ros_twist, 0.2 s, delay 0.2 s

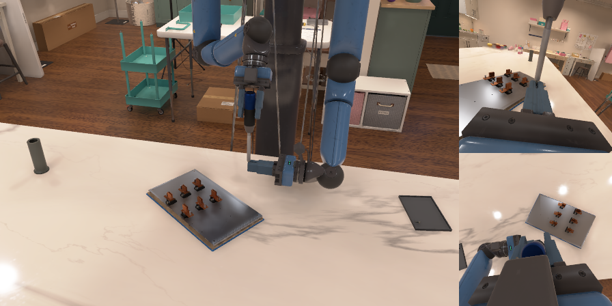R 391 -18 268, 52 2 -85, 0 -100 -2, 35. L 380 -8 96, 1 -100 -1, -100 -1 0, 3. Camera 1369 166 747, -83 -20 -52, -24 97 0

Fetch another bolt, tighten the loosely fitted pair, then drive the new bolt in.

right_twist: {linear: {x: 0.001, y: -0.004, z: -0.021}, angular: {x: 0.00, y: 0.00, z: 0.00}}
right_gripper: {position: 0.000}
left_twist: {linear: {x: 0.000, y: 0.000, z: 0.000}, angular: {x: 0.00, y: 0.00, z: 0.00}}
left_gripper: {position: 0.005}
